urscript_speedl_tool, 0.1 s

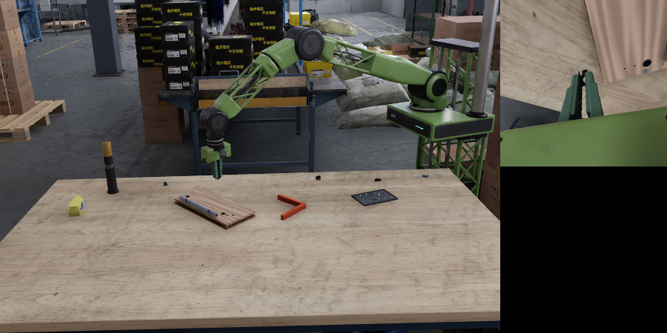R -154 774 1854, 0 100 1, -78 1 -63, 8. Base. Camera 845, -1 37 93, 100 3 0

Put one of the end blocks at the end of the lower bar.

speedl(in_tool([0.000, 0.000, 0.000, 0.00, 0.00, 0.00]), a=5)
rq_move(241)
set_base([0.275, -0.092, 0.10])
